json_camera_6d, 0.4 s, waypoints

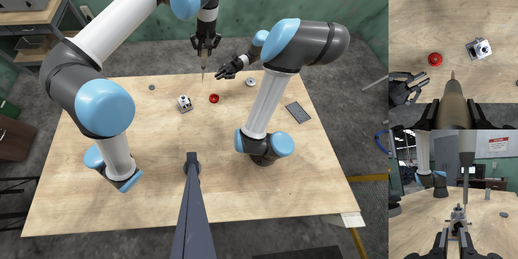R 150 -323 848, -85 52 -9, -51 -79 34, 14. L 48 -367 666, 0 38 92, -100 6 -2, 37. Camera 839, 0 -38 -92
{"right": {"position": [0.150, -0.323, 0.848], "rotation": [-0.104, -0.334, -0.937, -0.512, -0.789, 0.339], "gripper": 0.014}, "left": {"position": [0.048, -0.367, 0.666], "rotation": [0.062, 0.923, -0.380, -0.998, 0.057, -0.023], "gripper": 0.037}}

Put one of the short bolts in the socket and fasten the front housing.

{"right": {"position": [0.233, -0.299, 0.857], "rotation": [-0.282, -0.235, -0.930, -0.497, -0.794, 0.351], "gripper": 0.017}, "left": {"position": [-0.016, -0.334, 0.677], "rotation": [0.061, 0.924, -0.378, -0.998, 0.056, -0.024], "gripper": 0.028}}
